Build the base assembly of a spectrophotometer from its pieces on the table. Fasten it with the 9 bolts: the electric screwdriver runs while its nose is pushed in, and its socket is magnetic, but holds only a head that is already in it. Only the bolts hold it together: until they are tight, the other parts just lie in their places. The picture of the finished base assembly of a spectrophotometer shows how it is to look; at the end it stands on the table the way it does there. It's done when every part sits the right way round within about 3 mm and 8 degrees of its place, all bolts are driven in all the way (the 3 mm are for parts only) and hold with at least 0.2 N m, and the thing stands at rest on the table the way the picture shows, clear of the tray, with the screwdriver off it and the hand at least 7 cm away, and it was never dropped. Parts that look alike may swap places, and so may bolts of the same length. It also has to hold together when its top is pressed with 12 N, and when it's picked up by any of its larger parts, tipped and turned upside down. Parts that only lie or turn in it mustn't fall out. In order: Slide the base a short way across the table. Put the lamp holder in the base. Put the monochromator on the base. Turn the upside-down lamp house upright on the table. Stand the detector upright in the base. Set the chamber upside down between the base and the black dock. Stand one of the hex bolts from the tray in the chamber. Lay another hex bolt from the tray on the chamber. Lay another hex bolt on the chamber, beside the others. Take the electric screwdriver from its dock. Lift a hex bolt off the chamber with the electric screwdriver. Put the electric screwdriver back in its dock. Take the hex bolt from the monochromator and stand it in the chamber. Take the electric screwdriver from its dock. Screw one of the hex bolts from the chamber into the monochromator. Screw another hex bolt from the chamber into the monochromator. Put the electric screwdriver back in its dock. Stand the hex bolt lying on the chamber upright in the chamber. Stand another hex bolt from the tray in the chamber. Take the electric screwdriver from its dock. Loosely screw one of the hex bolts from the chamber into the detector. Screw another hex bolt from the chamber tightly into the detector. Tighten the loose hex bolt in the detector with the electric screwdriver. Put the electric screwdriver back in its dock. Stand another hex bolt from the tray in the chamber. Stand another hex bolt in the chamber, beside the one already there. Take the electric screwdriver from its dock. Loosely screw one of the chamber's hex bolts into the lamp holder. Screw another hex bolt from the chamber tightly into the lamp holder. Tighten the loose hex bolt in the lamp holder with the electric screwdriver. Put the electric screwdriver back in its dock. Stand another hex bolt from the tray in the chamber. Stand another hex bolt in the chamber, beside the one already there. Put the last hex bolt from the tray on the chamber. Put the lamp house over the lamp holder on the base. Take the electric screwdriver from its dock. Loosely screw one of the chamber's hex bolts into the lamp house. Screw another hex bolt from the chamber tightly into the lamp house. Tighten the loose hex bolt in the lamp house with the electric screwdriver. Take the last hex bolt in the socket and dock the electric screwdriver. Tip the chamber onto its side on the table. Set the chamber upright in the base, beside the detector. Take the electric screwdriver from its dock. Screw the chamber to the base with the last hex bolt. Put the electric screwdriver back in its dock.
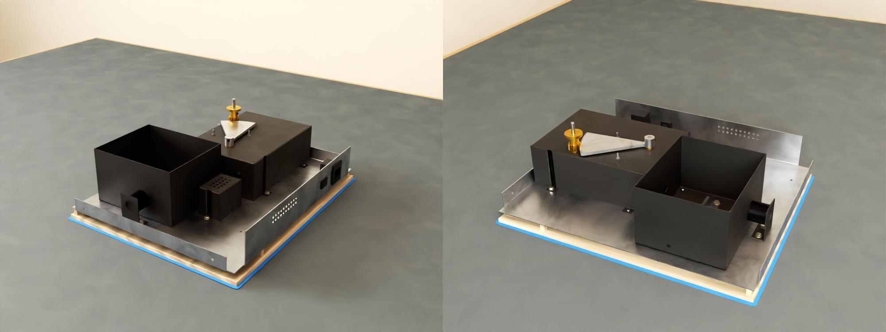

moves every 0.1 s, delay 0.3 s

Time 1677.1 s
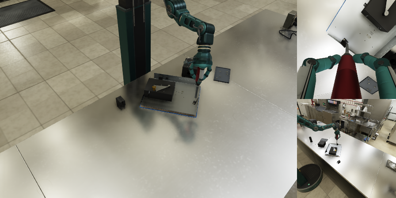C544 R564688481501600500513500599028t500478652i521512651m481511652e537629559

Rt500527485i474474479m525478481
Ri474474479m525478481
Ri474474479m525478481
Rt500528484i474474479m525478481
Ri474474479m525478481
Ri474474479m525478481
Rt500527485i474474479m525478481
Ri474474479m525478481
Ri474474479m525478481
Rt500528484i475474479m525478481
Ri475474479m525478481
Ri474474479m525478481
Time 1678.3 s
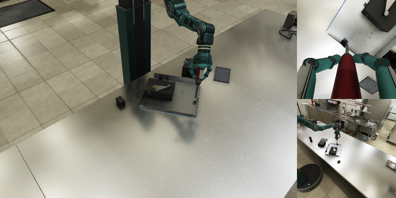C544 R564688481501600500513500599028t500478652i521512651m481511652e537629559

Ri474474479m525478481
Rt500527485i474474479m525478481
Ri474474479m525478481
Ri475474479m525478481
Ri475474479m525478481
Rt500528484i475474479m525478481
Ri475474479m525478481
Ri475474479m525478481
Ri475474479m525478481
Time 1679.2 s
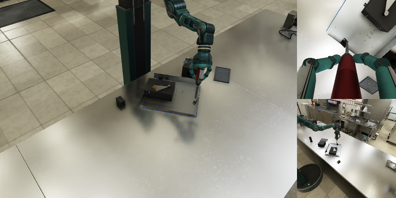C544 R564688481501600500513500599028t500478652i521512651m481511652e537629559

Ri475474479m525478481
Ri475474479m525478481
Ri475474479m525478481
Ri475474479m525478481
Ri475474479m525478481
Ri475474479m525478481
Ri475474479m525478481
Ri475474479m525478481
Ri475474479m525478481
Ri475474479m525478481
Ri475474479m525478481
Ri475474479m525478481
Ri475474479m525478481
Ri475474479m525478481
